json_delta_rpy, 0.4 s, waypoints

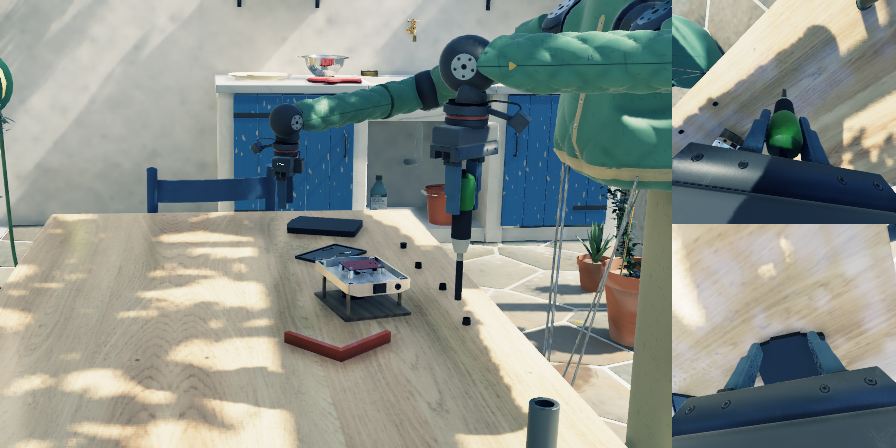R 755 -424 68, 1 0 -100, -32 -95 0, 62. L 571 604 285, 0 0 -100, 77 63 0, 37. Camera 951 1983 593, -13 -96 -24, -99 13 2

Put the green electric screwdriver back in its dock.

{"right": {"position": {"x": 0.0, "y": -0.3, "z": -0.1}}, "left": {"position": {"x": -20.7, "y": 161.3, "z": -2.0}, "rotation": {"roll": 0.3, "pitch": -0.3, "yaw": 0.1}, "grip": 0.01}}
